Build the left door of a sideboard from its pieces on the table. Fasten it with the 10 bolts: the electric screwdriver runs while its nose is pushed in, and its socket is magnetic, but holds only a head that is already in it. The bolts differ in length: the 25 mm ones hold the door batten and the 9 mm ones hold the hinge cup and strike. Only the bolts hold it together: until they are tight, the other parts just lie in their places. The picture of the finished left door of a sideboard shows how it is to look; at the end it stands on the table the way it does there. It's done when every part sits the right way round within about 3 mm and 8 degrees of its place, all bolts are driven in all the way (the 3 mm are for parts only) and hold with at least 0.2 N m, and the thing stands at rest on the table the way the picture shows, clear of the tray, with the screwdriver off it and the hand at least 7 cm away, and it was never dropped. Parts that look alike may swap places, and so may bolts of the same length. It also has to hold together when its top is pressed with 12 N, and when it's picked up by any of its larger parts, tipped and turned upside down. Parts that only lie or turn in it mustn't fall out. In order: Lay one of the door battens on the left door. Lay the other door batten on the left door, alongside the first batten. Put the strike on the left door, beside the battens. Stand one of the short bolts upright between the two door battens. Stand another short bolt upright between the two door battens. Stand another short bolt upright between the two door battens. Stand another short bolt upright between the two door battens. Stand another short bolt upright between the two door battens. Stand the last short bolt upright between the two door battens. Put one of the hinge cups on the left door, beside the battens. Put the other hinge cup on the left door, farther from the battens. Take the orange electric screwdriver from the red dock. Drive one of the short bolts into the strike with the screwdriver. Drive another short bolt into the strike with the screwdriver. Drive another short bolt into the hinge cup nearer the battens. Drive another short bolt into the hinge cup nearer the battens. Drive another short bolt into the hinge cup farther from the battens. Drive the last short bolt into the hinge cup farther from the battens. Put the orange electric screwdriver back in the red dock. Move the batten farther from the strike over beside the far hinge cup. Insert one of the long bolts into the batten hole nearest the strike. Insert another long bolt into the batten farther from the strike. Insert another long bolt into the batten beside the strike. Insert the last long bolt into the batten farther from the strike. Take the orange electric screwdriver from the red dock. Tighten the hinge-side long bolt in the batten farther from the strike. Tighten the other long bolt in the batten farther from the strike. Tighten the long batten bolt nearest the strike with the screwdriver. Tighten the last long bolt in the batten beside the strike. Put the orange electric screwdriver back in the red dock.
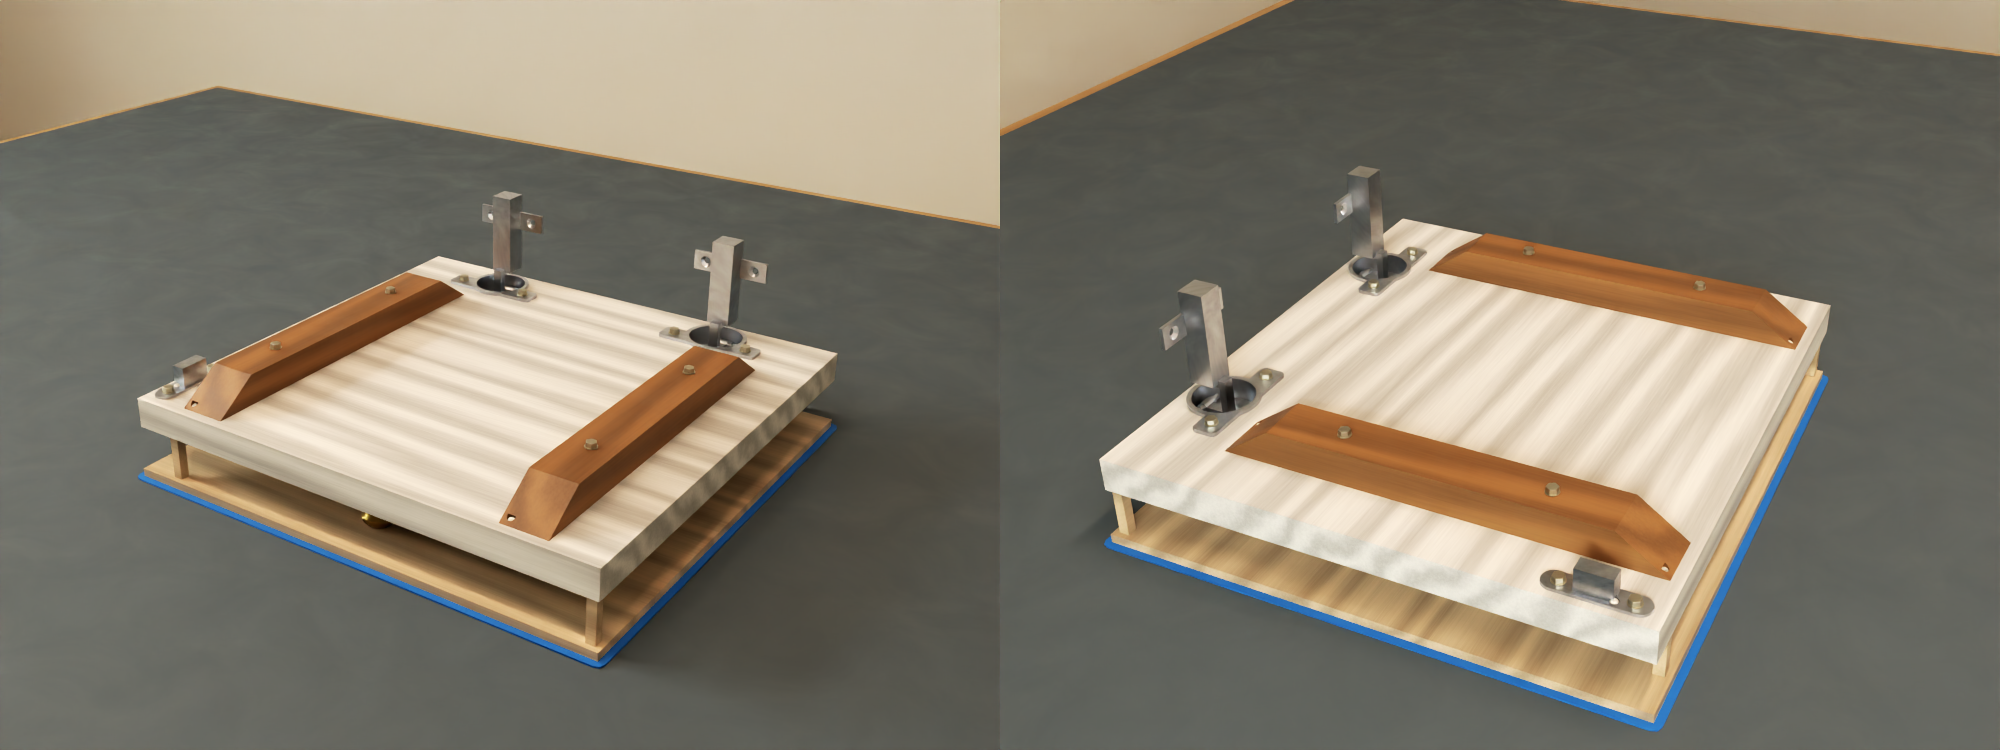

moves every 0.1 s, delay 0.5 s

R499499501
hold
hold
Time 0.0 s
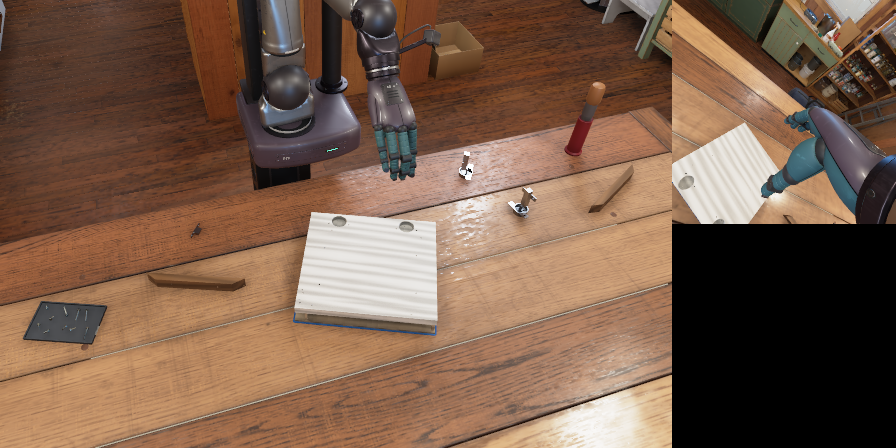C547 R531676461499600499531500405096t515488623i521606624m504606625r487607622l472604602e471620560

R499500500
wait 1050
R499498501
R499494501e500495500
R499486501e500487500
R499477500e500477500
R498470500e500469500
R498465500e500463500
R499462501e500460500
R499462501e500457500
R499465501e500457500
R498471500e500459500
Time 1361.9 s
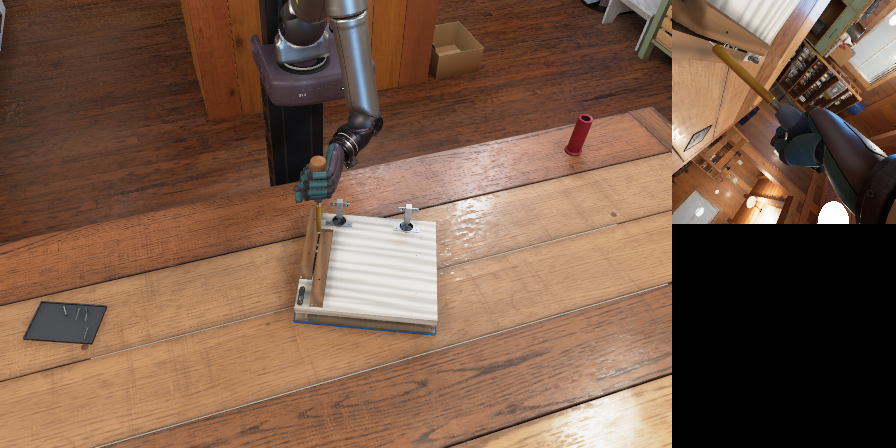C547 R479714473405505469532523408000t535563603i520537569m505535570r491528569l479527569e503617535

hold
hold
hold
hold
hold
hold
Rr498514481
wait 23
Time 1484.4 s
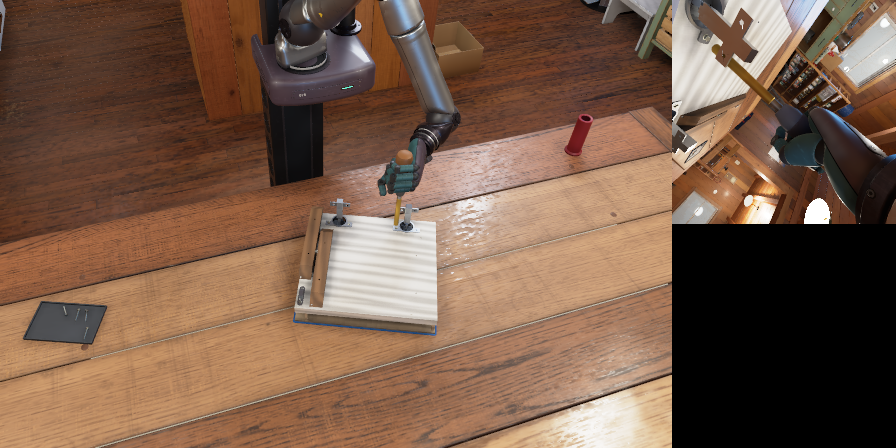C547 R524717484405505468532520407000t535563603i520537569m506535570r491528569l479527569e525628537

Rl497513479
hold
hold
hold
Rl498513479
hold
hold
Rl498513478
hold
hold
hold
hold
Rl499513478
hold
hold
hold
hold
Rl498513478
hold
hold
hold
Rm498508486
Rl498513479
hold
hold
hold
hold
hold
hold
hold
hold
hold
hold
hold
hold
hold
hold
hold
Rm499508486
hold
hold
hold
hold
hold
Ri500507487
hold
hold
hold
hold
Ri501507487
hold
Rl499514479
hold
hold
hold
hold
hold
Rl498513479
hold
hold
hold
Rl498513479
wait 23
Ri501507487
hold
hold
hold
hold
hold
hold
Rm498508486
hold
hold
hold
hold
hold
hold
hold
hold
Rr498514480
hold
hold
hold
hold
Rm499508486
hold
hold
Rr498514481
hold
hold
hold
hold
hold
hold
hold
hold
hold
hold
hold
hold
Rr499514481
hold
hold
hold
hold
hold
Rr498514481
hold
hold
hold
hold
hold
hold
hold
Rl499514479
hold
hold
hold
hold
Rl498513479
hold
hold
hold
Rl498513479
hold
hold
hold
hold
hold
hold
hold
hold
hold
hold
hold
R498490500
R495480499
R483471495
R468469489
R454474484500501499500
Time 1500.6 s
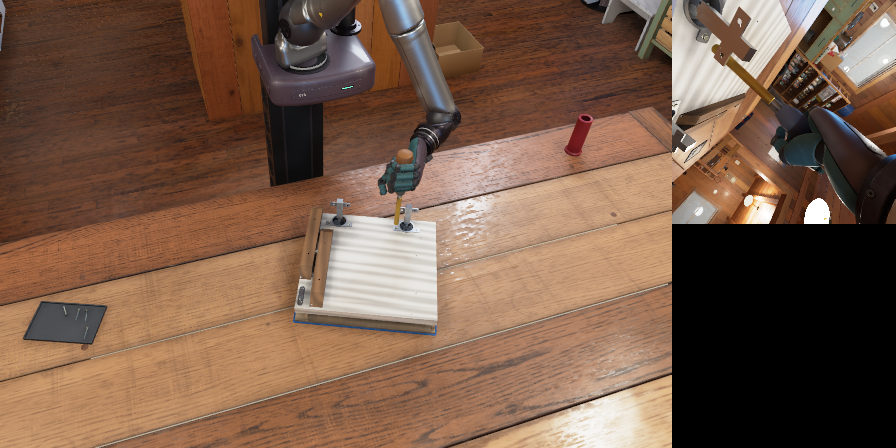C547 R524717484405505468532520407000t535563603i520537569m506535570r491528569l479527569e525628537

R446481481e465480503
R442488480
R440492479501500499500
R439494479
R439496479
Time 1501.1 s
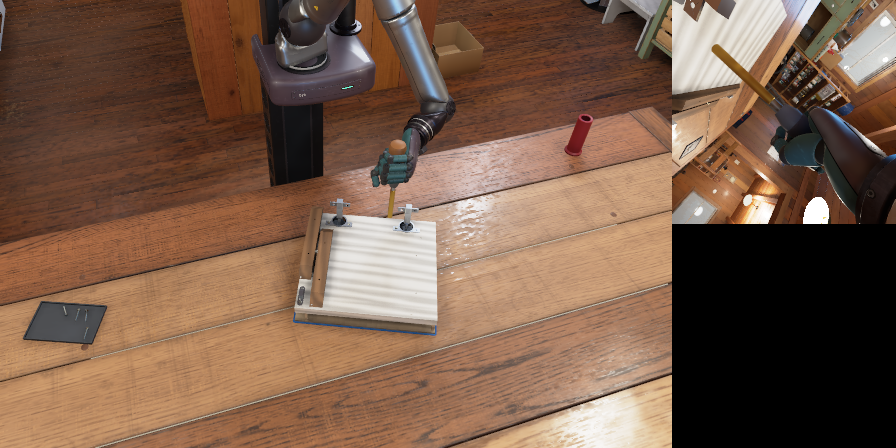C547 R516708480405505468532520407000t535563603i520537569m506535570r491528569l479527569e517619541

R439499479
R440502479
R446509482
R455516485
R470521491
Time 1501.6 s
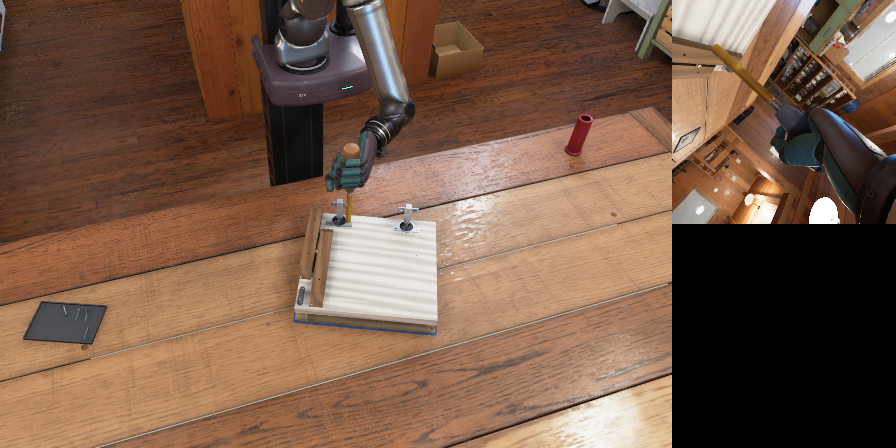C547 R490704471405505469531521407000t535563603i520537569m506535570r491528569l479527569e504614540

R484523496
R494521499
R499518501e500514485
R499511501
Rr498514482
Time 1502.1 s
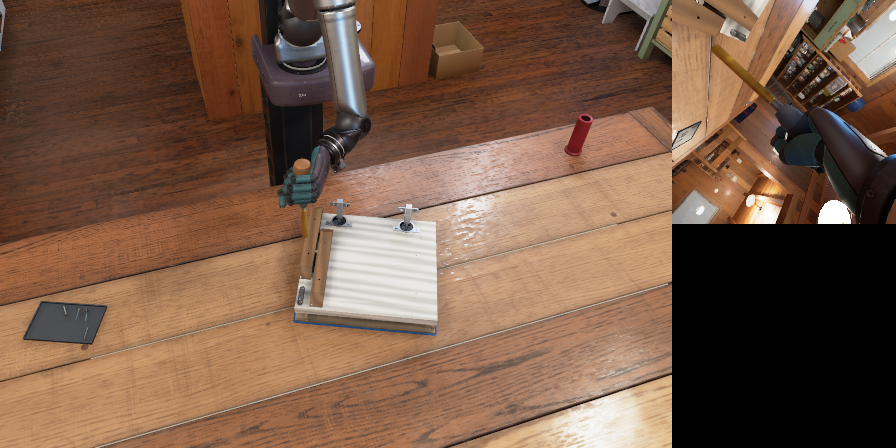C547 R469709462405505469531521407000t535563603i520537569m506535570r491528569l479527569e497616535

hold
R500500501m498508487
hold
hold
hold
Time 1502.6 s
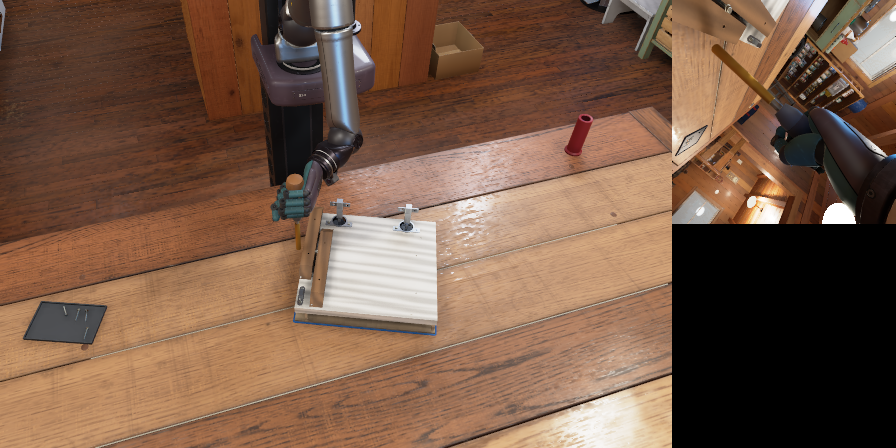C547 R468716462405505469531521407000t535563603i520537569m506535570r491528569l479527569e497621529

hold
hold
hold
hold
hold
hold
Rm499508486
hold
hold
Rr499514481
hold
hold
hold
hold
hold
hold
hold
Rr498514481
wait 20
R499500501i500507487
R500505501
R500509500
R501508500
R502505500i501507487
R503501501
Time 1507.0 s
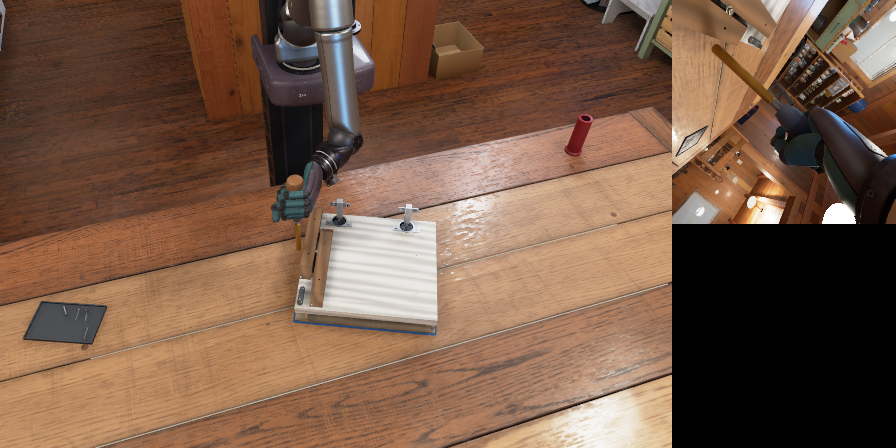C547 R468717462405505469531521407000t535563603i520537569m505535570r491528569l479527569e497621529

hold
R502499501
hold
hold
hold
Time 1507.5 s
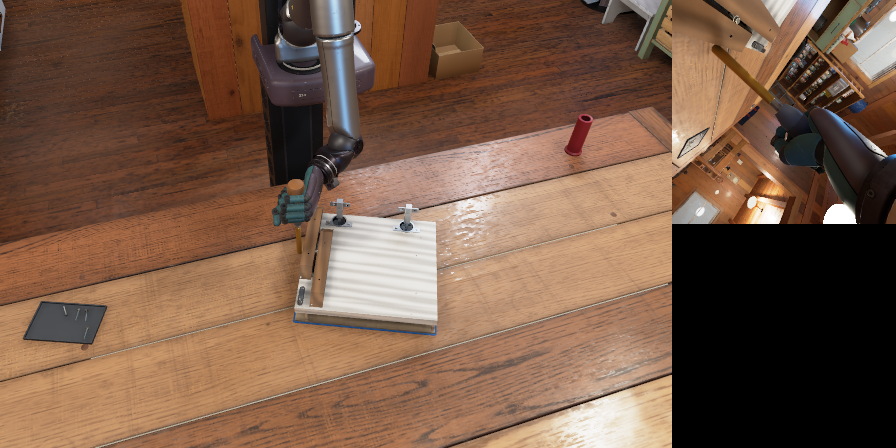C547 R468719462405505469531521407000t535563603i520537569m505535570r491528569l479527569e498623527

R498498501
R496496501m498508486
R496492502
R499488501
R509484500r498514481
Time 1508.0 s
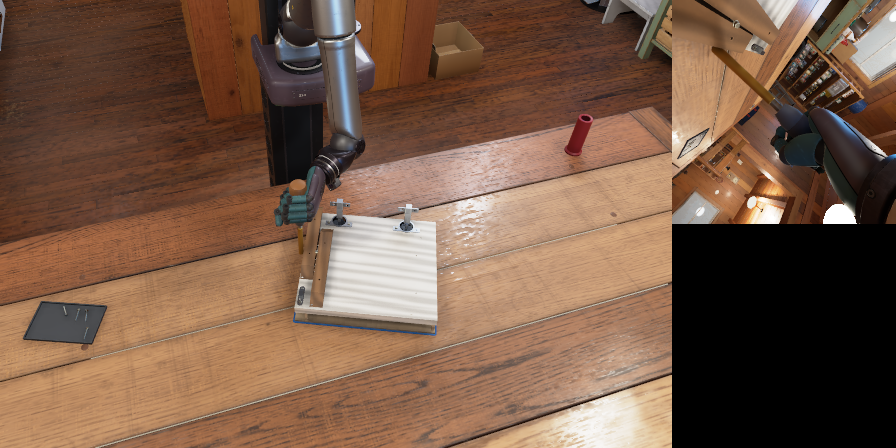C547 R469719462405505469531521407000t535563603i520537569m505535570r491528569l479527569e499624527

R519485498
R525493498
R524500498
R515504499
R507502500
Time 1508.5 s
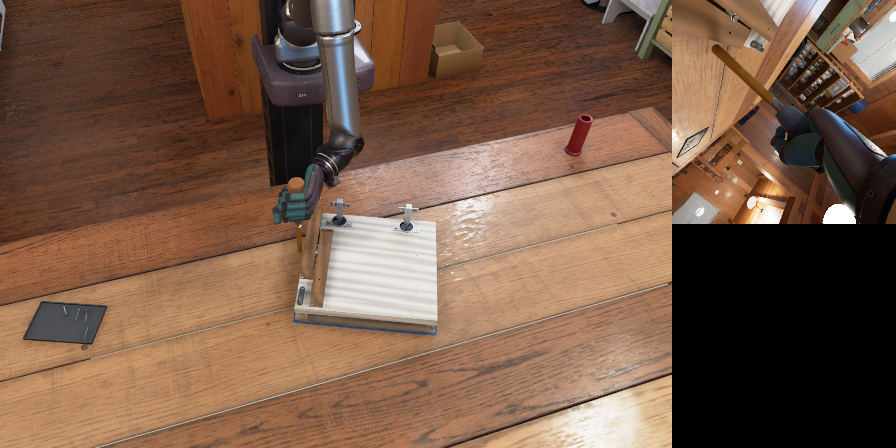C547 R469716462405505469531521407000t535563603i520537569m505535570r491528569l479527569e498621530

Rm499508486
hold
Rl499514479
hold
hold
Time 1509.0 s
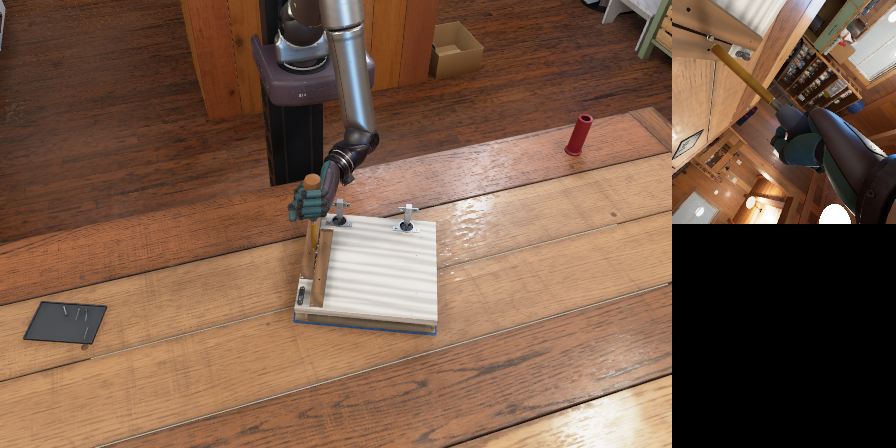C547 R478715461405505469531521407000t535563603i520537569m505535570r491528569l479527569e502621530

hold
Rl498513479
hold
hold
hold
hold
hold
hold
Ri501507487
hold
hold
Rl498513479
hold
hold
hold
hold
hold
hold
hold
hold
hold
Rr499514481
hold
hold
hold
hold
Rr498514481
hold
hold
hold
hold
hold
hold
hold
hold
hold
hold
hold
hold
hold
hold
hold
hold
hold
hold
hold
hold
hold
hold
hold
hold
hold
hold
hold
hold
hold
hold
hold
hold
hold
Rl499514479
hold
hold
hold
Rl498513479
hold
hold
hold
hold
Rr498514481
hold
Rl498513479
hold
hold
hold
hold
hold
hold
hold
hold
hold
hold
hold
hold
hold
hold
hold
hold
hold
hold
hold
hold
hold
hold
hold
hold
hold
hold
hold
hold
hold
hold
hold
hold
Rm498508486
hold
hold
hold
hold
hold
Rr499514481
hold
hold
hold
hold
hold
Rr498514481
hold
Rm499508486
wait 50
Rl499514479
hold
hold
hold
Rl498513479
hold
hold
hold
hold
hold
hold
hold
Rl498513479
hold
hold
hold
hold
hold
hold
hold
hold
hold
hold
hold
hold
hold
hold
hold
hold
hold
hold
hold
hold
hold
hold
hold
hold
hold
hold
hold
hold
hold
hold
hold
hold
hold
hold
hold
hold
hold
hold
hold
hold
R500501501
R499503501
R499503501
R499502500
hold
R500501501
R500501501
R500502501500500500500
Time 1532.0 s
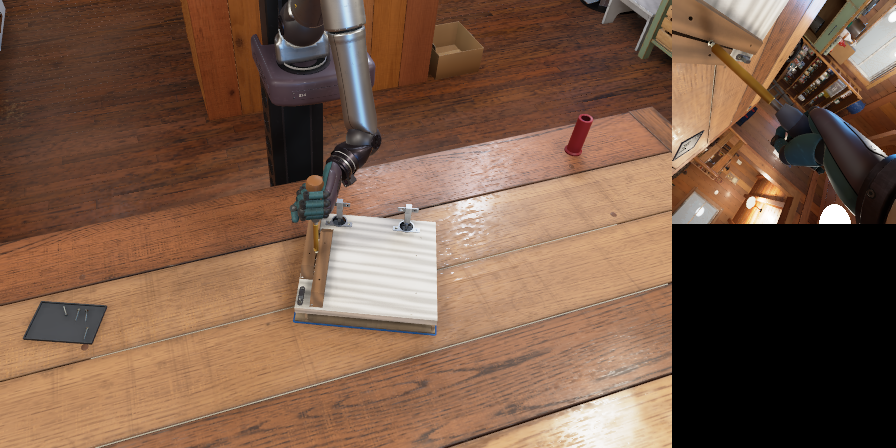C547 R478716461405505469531521407000t535563603i520537569m505535570r491528569l479527569e502622529

R499503500
R499504500
R499504501
R499504501
R499503501500500501500
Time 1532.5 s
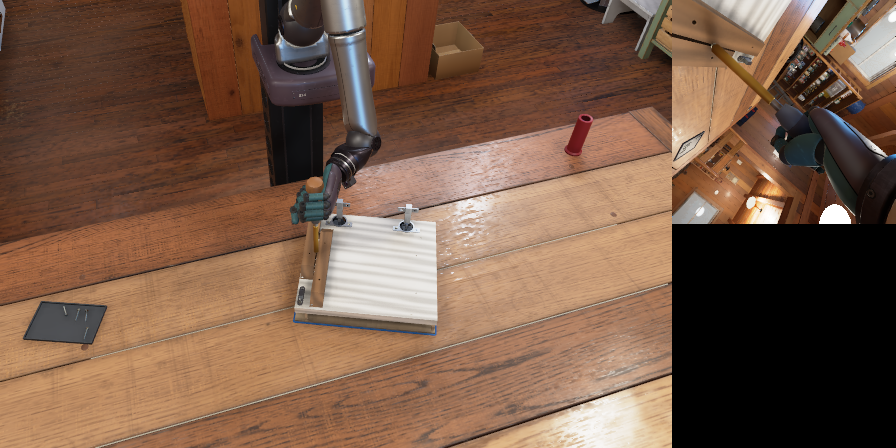C547 R478717461405505469531521407000t535563603i520537569m505535570r491528569l479527569e502623529

hold
R499500501
R499498501500500500500
R499496501
R500496501
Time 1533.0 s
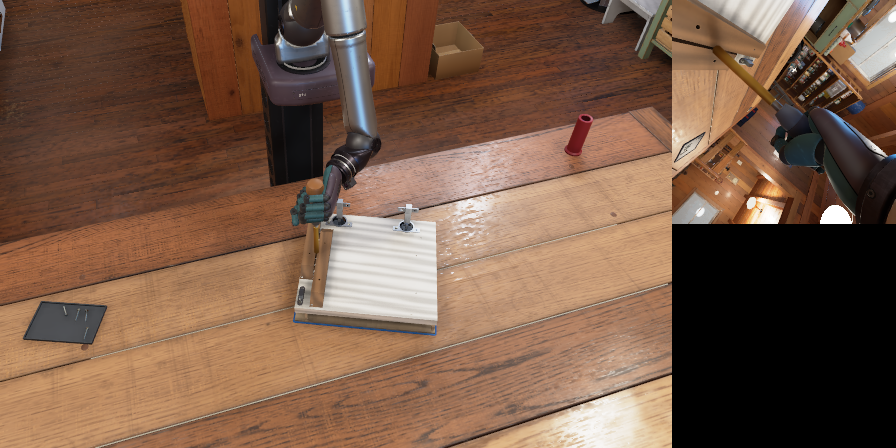C547 R478718461405505469532521407000t535563603i520537569m505535570r491528569l479527569e503624528

R500494501500501500500
R499492501
R499490502
R499490502
R499492502
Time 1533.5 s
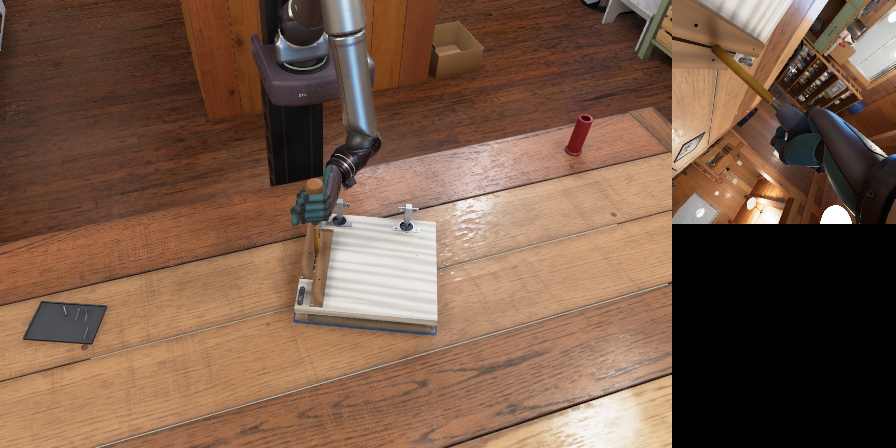C547 R478718461405506469532521407000t535563603i520537569m505535570r491528569l479527569e502623529

R499495501
hold
hold
hold
hold
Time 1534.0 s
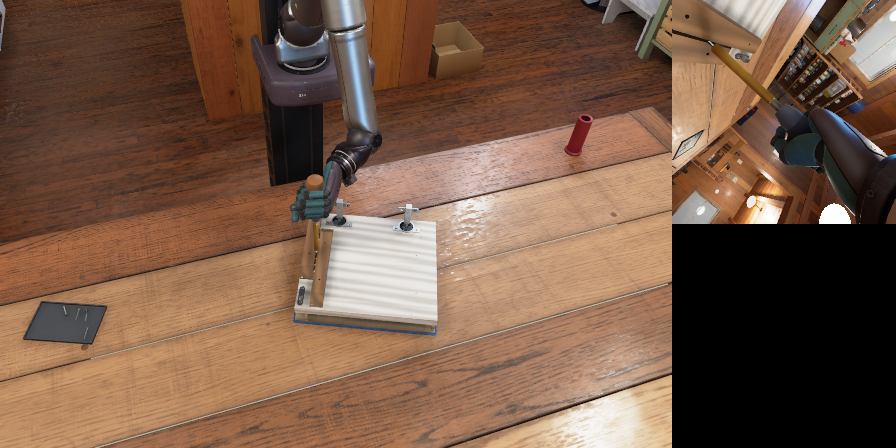C547 R478714461405505469531521407000t535563603i520537569m505535570r491528569l479527569e502621531

hold
hold
hold
hold
hold
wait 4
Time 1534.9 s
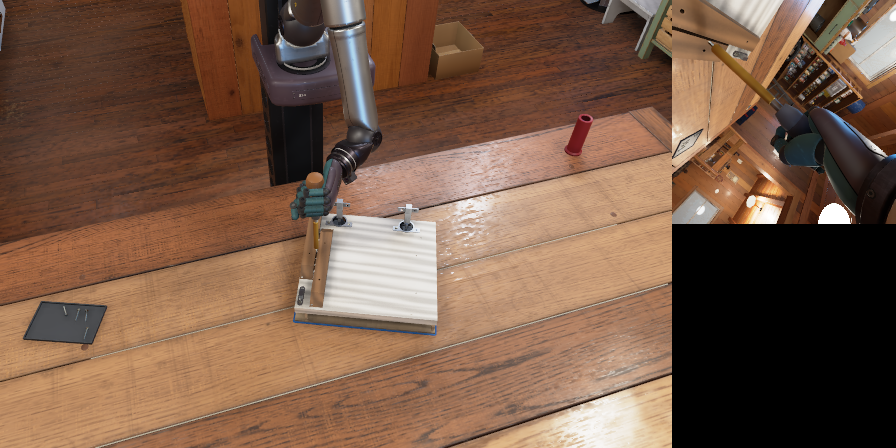C547 R478714461405505470531521407000t535563603i520537569m505535570r491528569l479527569e502620531

Rl499514479
hold
hold
hold
hold
Ri500507488l498513479
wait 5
Rl498513479
hold
Ri501507487
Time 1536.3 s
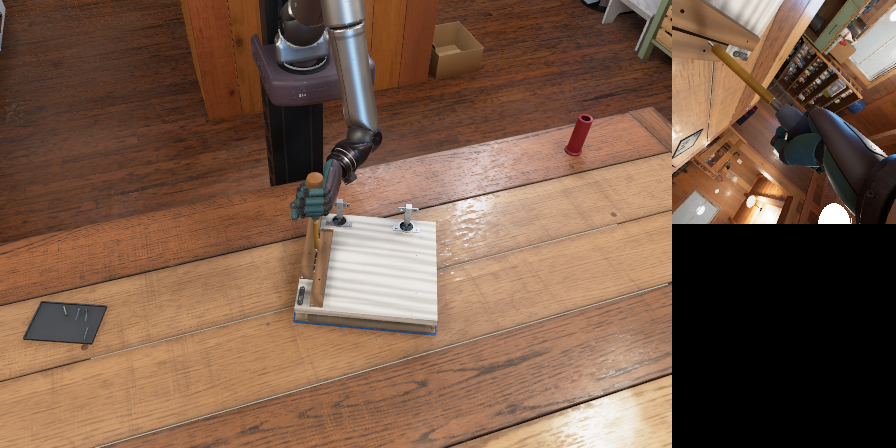C547 R478714461405505470531521407000t535563603i519537569m505535570r491528569l479527569e502620531

hold
hold
hold
hold
hold
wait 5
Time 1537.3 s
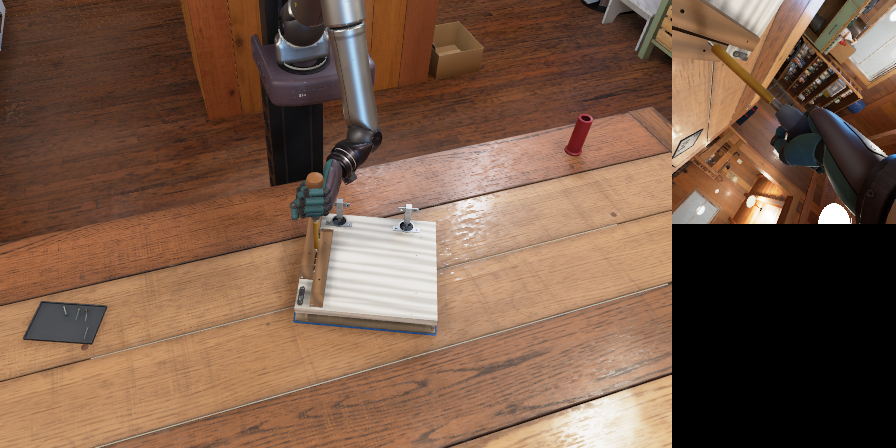C547 R478714461405505470531521407000t535563603i520537569m505535570r491528569l479527569e502620531

hold
hold
hold
hold
Ri501507488
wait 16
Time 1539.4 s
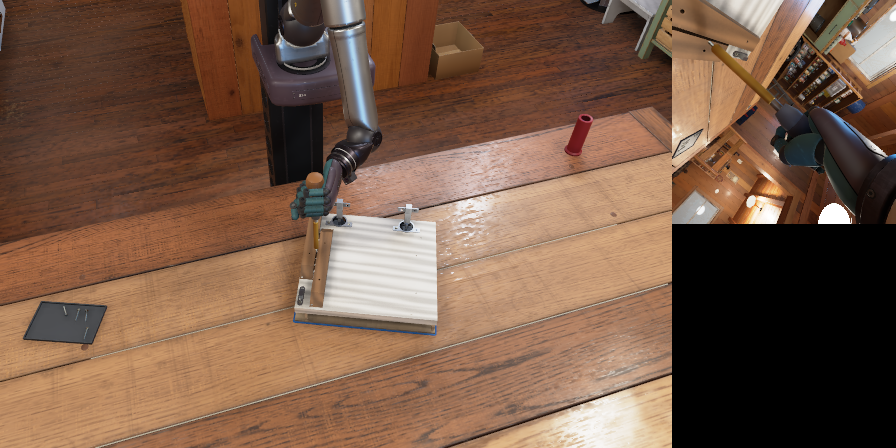C547 R478714461405505470531521407000t535563603i520537569m505535570r491528569l479527569e502620531

Rr498514480
hold
hold
hold
hold
hold
Rr498514481
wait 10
Ri501507487
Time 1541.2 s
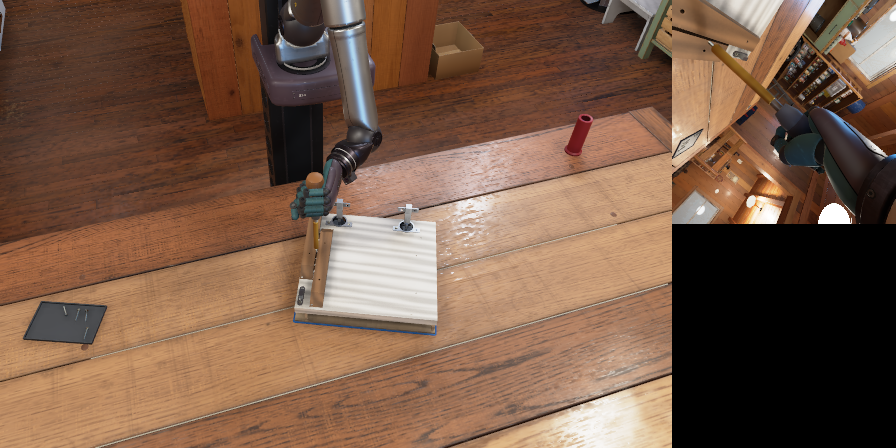C547 R478714461405505470531521407000t535563603i520537569m505535570r491528569l479527569e502620531

hold
hold
hold
Rr499514481
hold
Rl499514479
hold
hold
Rm498507486
Rr498514481
Rl498513479
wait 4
Rl498513479
hold
hold
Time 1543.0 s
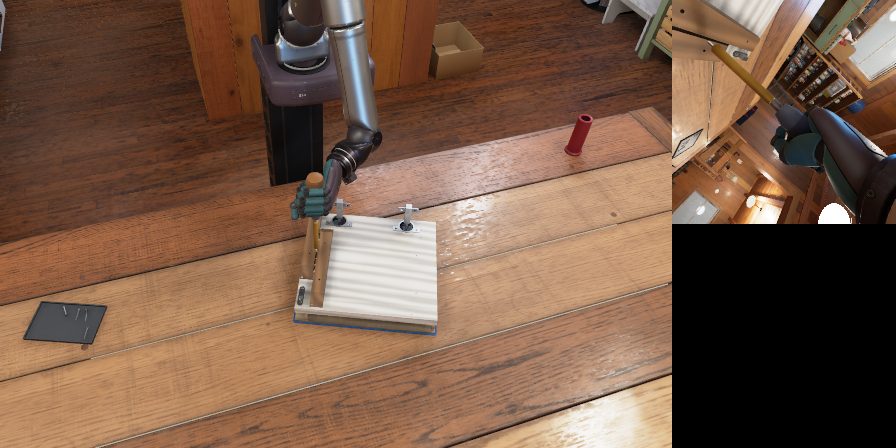C547 R478714461405505470531521407000t535563603i520537569m505535570r491528569l479527569e502620531

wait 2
R500494501
R502484501
R511475504m499508486
R526472510e500484520
R542475515
R553483519
R557490520
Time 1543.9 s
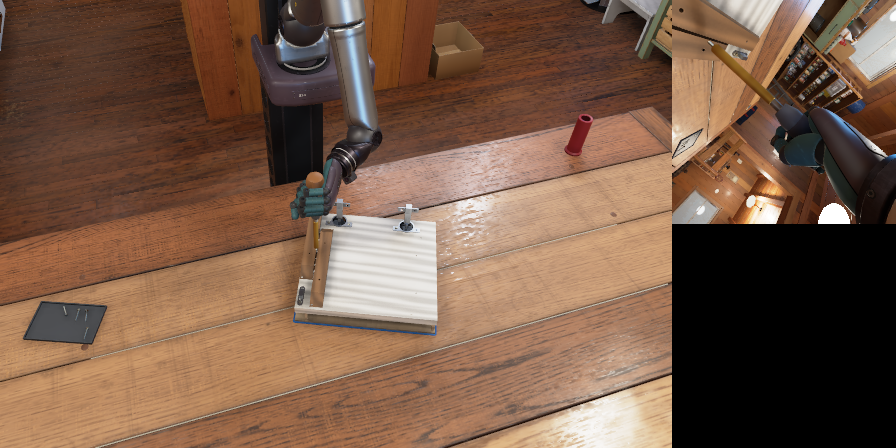C547 R478712461405505470531521407000t535563603i520537569m505535570r491528569l479527569e501619532

R559497521
R559500521
R558503521r498514482
R557506521
R556508521500499499500
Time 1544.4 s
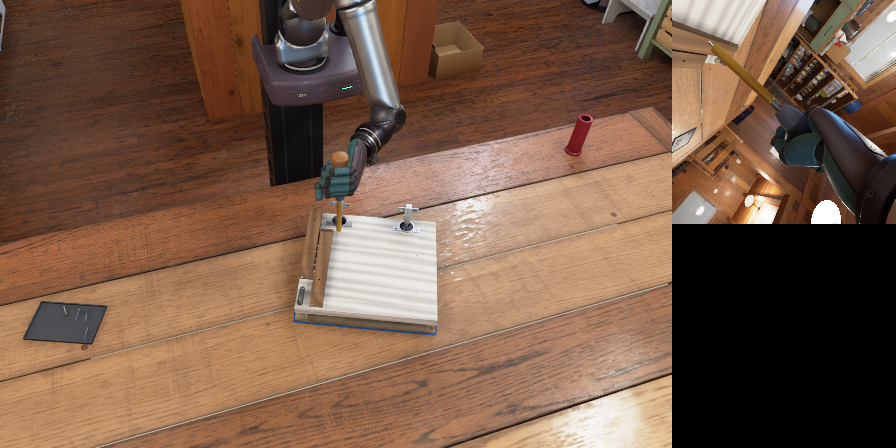C547 R495703467405505469531521407000t535563603i520537569m505535570r491528569l479527569e505615540

R553511521
R547516519
R536521515
R522525508
R510524504
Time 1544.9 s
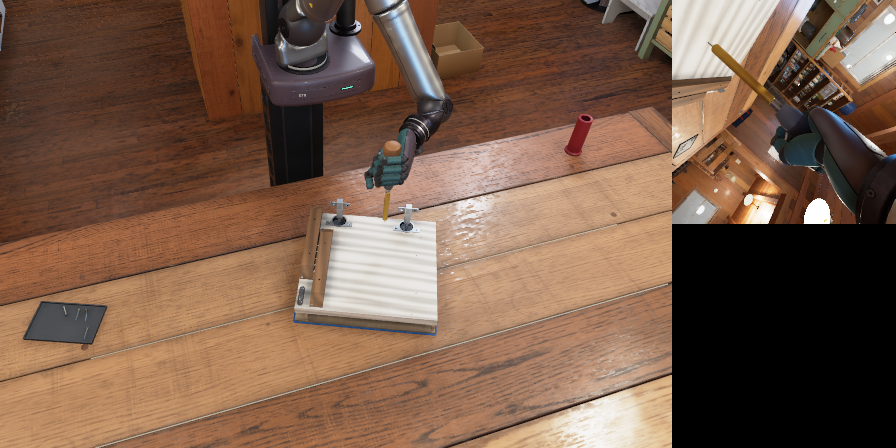C547 R523705477405505469532521407000t535563603i520537569m505535570r491528569l479527569e518620540

R502521502
R499515501i501507488
R499508501
hold
hold
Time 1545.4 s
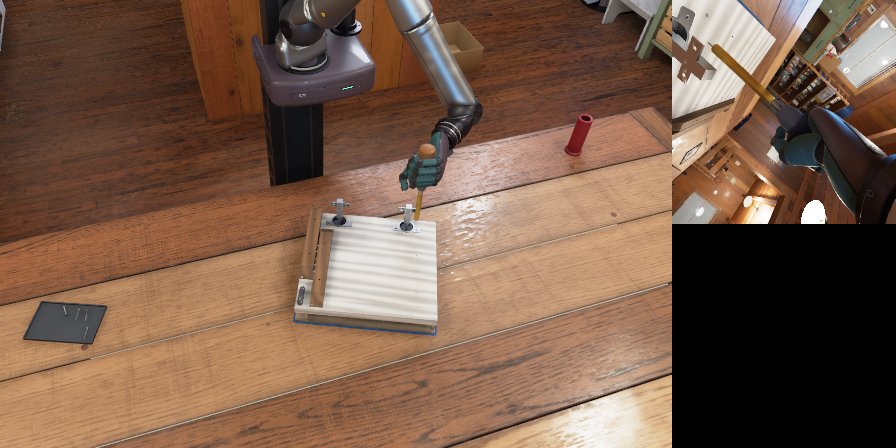C547 R536714482405505469532521407000t535563603i520537569m505535570r491528569l479527569e528629538

hold
hold
hold
hold
hold
hold
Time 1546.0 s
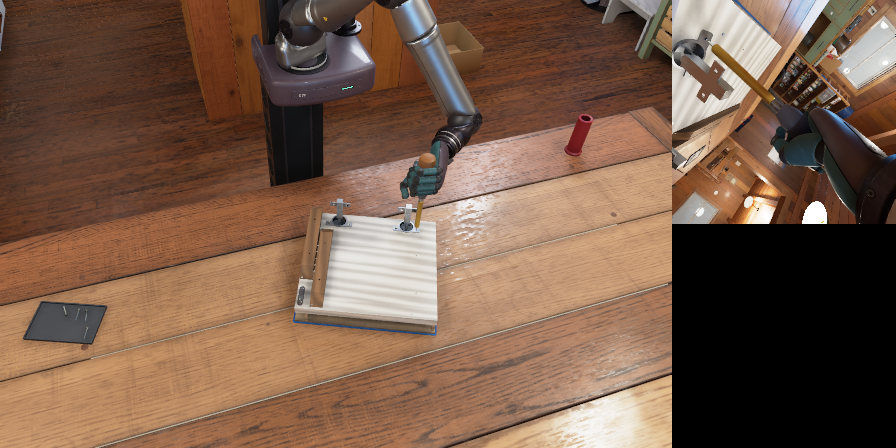C547 R536718482405505469532521407000t535563603i520537569m505535570r491528569l479527569e530632537

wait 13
Rr499514482
hold
Ri500507487
hold
hold
hold
hold
hold
hold
hold
hold
hold
Ri501507488r498514481l499514479
Rm498508487
hold
hold
Rl498513479
hold
hold
hold
hold
hold
hold
hold
hold
hold
Rm499508486
hold
Rl498513479
R499499501
R500500501
Ri501507487
R500500501
R500500501
hold
R499501501
hold
Rm499508487
R498500500
hold
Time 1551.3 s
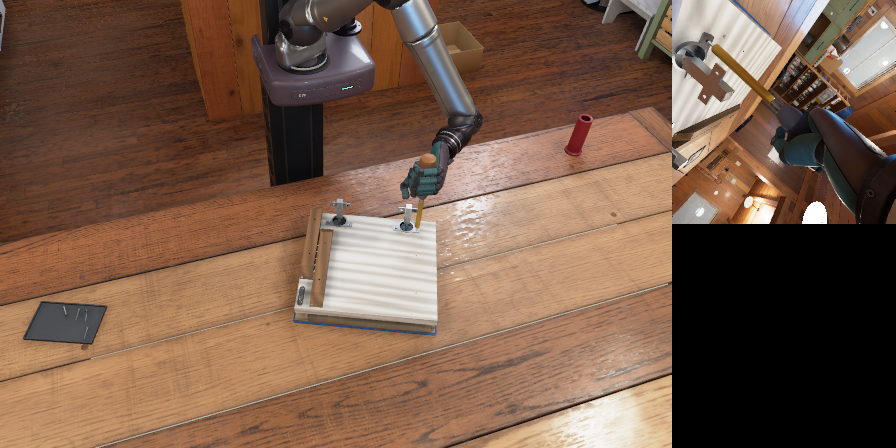C547 R537719482405505469532521407000t535563603i520537569m505535570r491528569l479527569e531633537

hold
hold
hold
hold
hold
hold
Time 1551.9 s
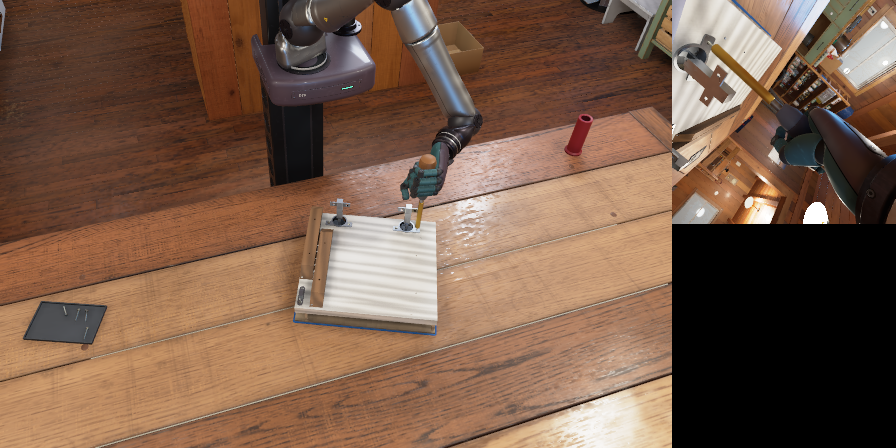C547 R536719482405506469532521408000t535563603i520537569m506535570r491528569l479527569e531633537

hold
hold
hold
Rr498514482
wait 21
Rl499514479
hold
hold
Rl498513479
hold
hold
hold
Rr499514481
hold
Ri501507488
hold
hold
hold
hold
hold
hold
hold
Rr498514481
hold
hold
hold
R499499501
R499497501
hold
hold
hold
R499498500500500500500
R499499500
R499500500
R498501501
R498501501
Rm498508487l498513480
hold
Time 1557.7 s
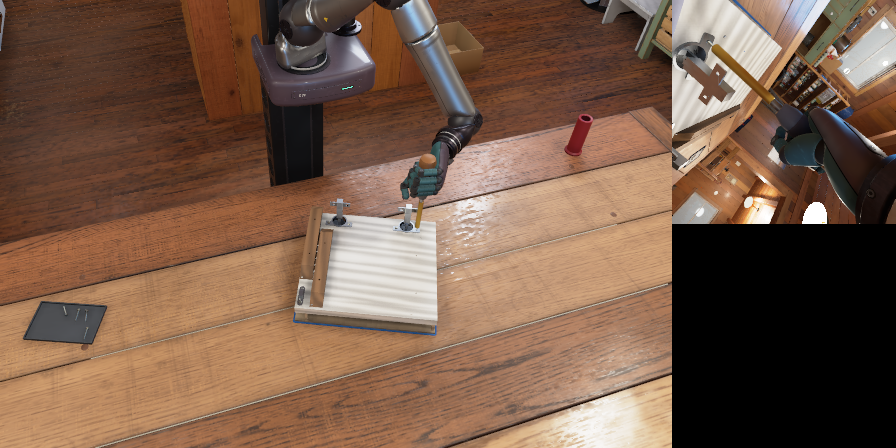C547 R536719482405505469532521408000t535563603i520537569m506535570r491528569l479527569e531633537

hold
hold
hold
hold
Rl498513479
hold
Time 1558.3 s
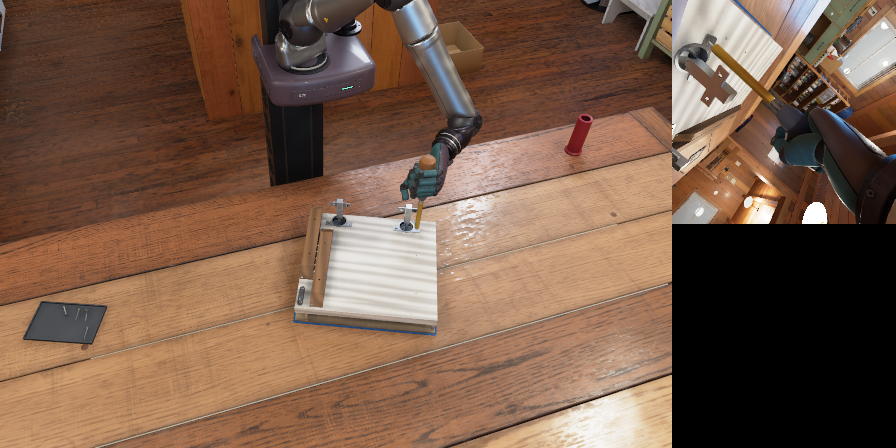C547 R536720482405505469532521407000t535563603i520537569m505535570r491528569l479528569e531633537

hold
hold
Rm499508486
hold
hold
Ri501507487
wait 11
Rl498513478
hold
hold
hold
hold
hold
hold
hold
hold
hold
Rl499513478
Ri500507488
hold
hold
hold
hold
hold
Rl498513479
hold
hold
Ri501507487
hold
hold
hold
hold
hold
hold
hold
hold
hold
R499500501
R500500501500500500500
hold
R499501500
R499502500500500500500
R499503501
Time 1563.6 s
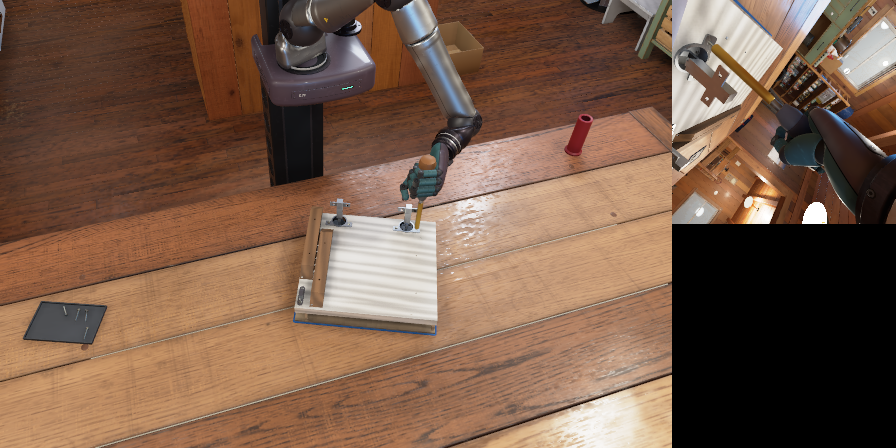C547 R536720482405505469532521407000t535563603i520537569m505535570r491528569l479527569e531633537

R499502501
R498503501500500500500
hold
Ri501507488r498514482
R499502501
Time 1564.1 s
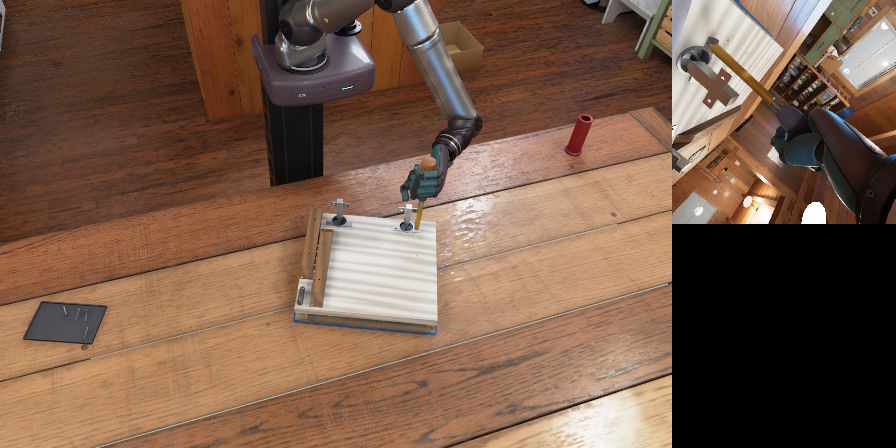C547 R537721482405504469532521407000t535563603i520537569m505535570r491528569l479527569e532634536

hold
hold
R499502501
hold
hold
R499502501
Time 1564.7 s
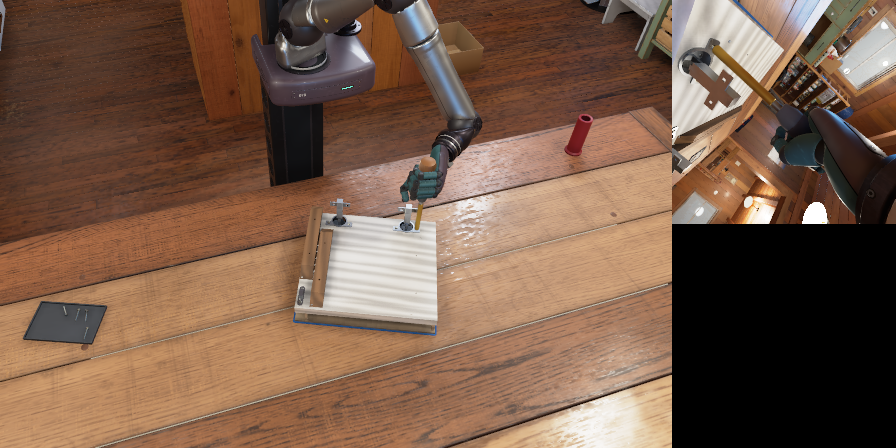C547 R537721482405505469532521407000t535563603i520537569m505535570r491528569l479527569e532635536

R499503501
hold
hold
hold
hold
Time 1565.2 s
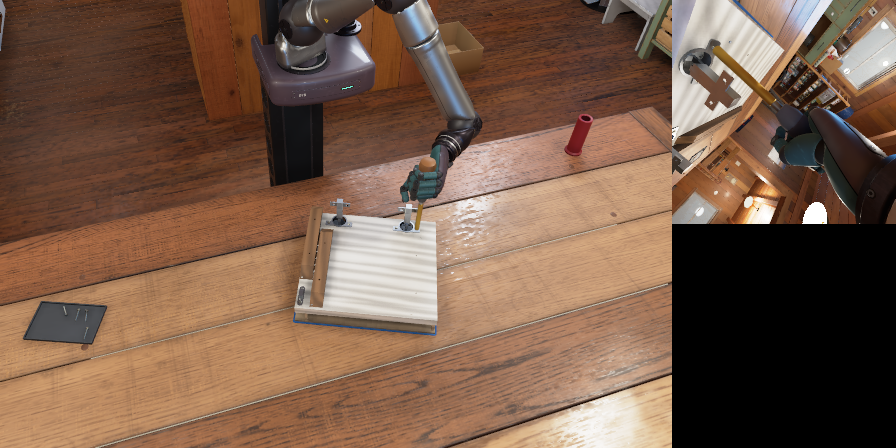C547 R537721482405505469532521407000t535563603i520537569m505535570r491528569l479527569e532635536

Rr499514481
R499502501
hold
R499503500i502507487
hold
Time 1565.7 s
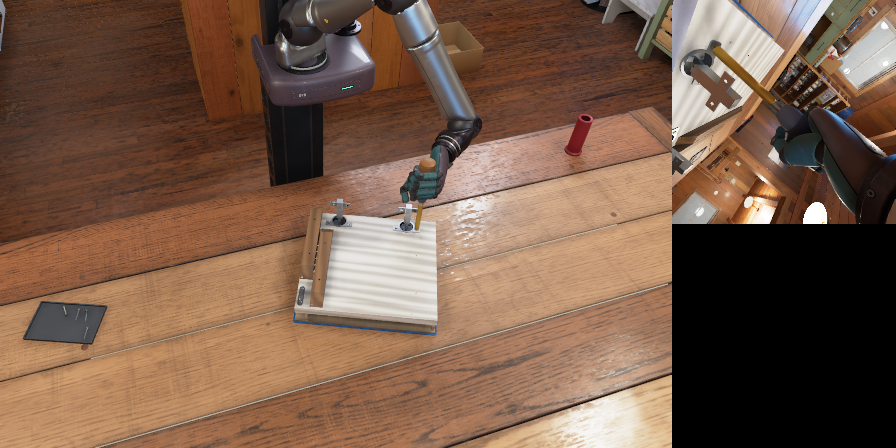C547 R537722482405505469532521407000t535563603i520537569m505535570r491528569l479527569e532635536

hold
R499502501
hold
hold
R499502501i501507488
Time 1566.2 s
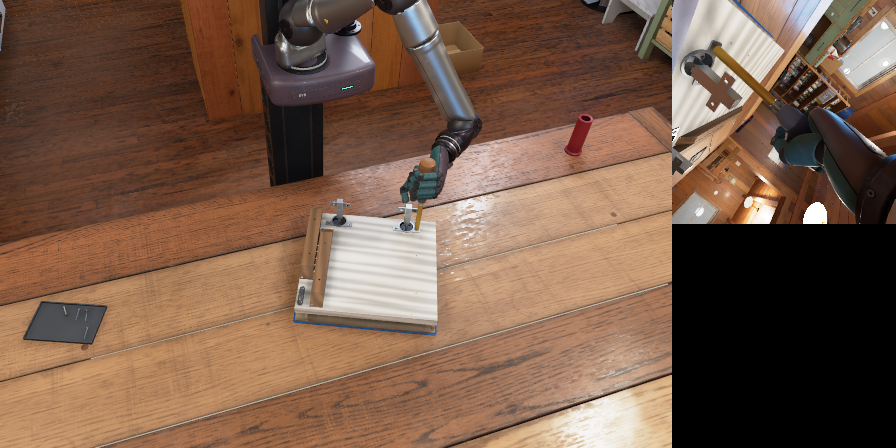C547 R536722482405505469532521407000t535563603i520537569m505535570r491528569l479527569e532635536

R499503501
hold
hold
hold
R499503501
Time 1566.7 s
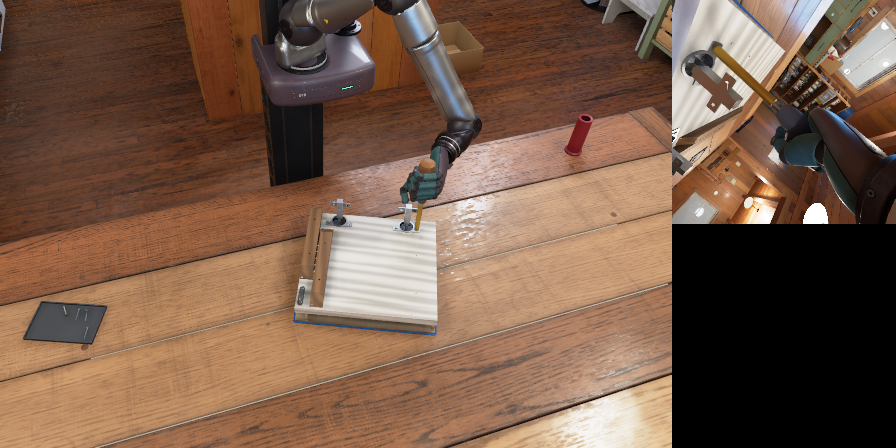C547 R536722482405505469532521408000t535563603i520537569m505535570r492528569l479527569e532635536

Rm499508487
Ri500507487
Rl499513478
hold
hold
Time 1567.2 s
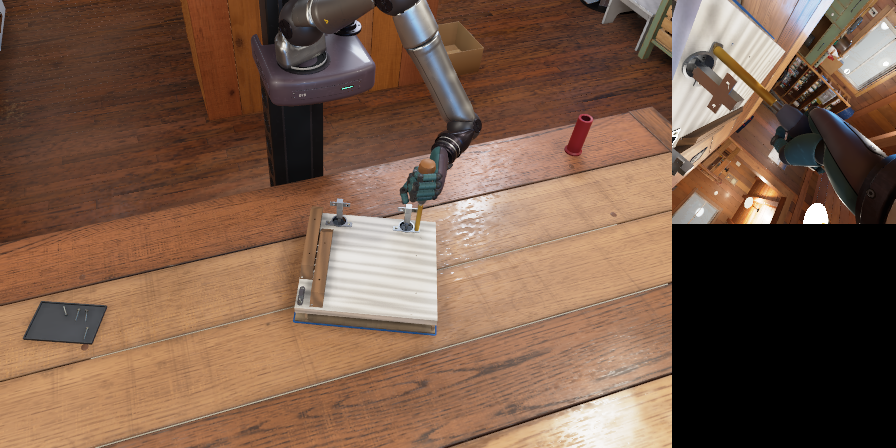C547 R536722482405505469532521408000t535563603i520537569m505535570r491528569l479527569e532635536

Rl498513478
hold
hold
Ri501507487r498514482
hold
hold
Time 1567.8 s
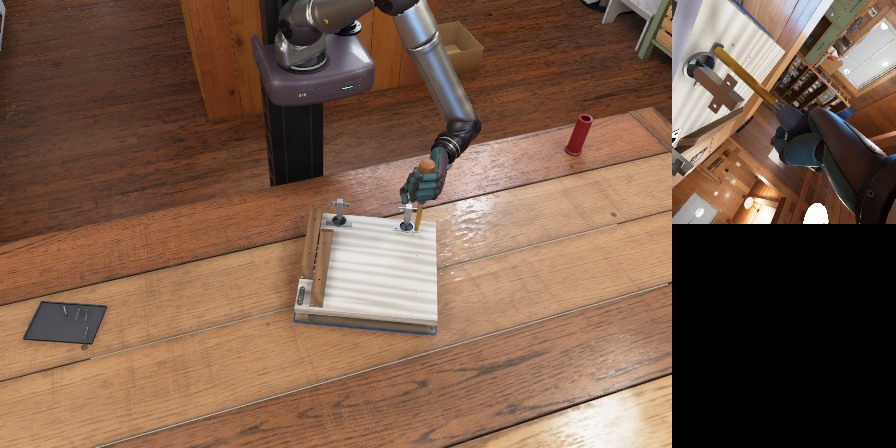C547 R536723482405505469532521408000t535563603i520537569m505535570r491528569l479527569e532636536

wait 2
R499500501
R499498501
R499497501
R499497501500500500500
R499497501
R499496501
R499494501
R499491501
R499489501m499508486
R499489500
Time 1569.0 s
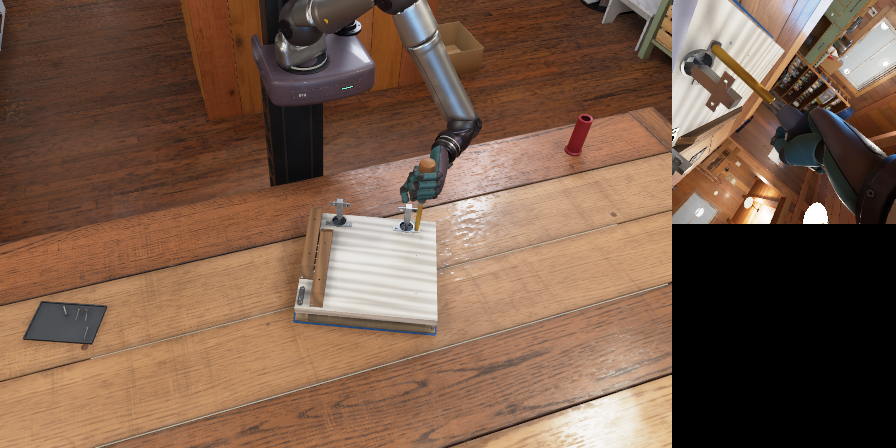C547 R536722482405505468532521408000t535563603i520537569m505535570r491528569l479527569e531635536

R499492500i501507487
hold
hold
hold
hold
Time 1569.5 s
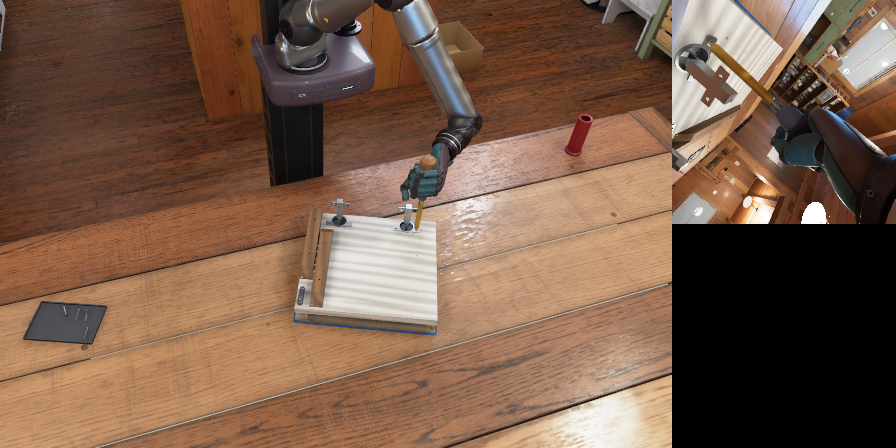C547 R537719482405505468532521408000t535563603i520537569m506535570r491528569l479527569e531633537

hold
hold
hold
Rl499513478
hold
hold
hold
hold
Rl498513478
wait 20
Rm498508486
hold
hold
hold
Rr499514481
hold
hold
hold
hold
hold
Rr498514481
hold
Rm499508486
hold
hold
hold
hold
hold
hold
hold
hold
Rl498513479
hold
hold
hold
hold
hold
hold
hold
hold
hold
hold
hold
hold
hold
hold
hold
hold
hold
Rl499513478
hold
hold
hold
Rr498514482
hold
hold
Rl498513478
hold
hold
hold
hold
hold
hold
hold
hold
hold
hold
hold
hold
hold
hold
hold
hold
hold
hold
Rl498513479
hold
hold
hold
hold
hold
R499498501
R499492501
R499486501
R503480500
R510476499500500498500
R525475502500497497500
R540474507500493497500
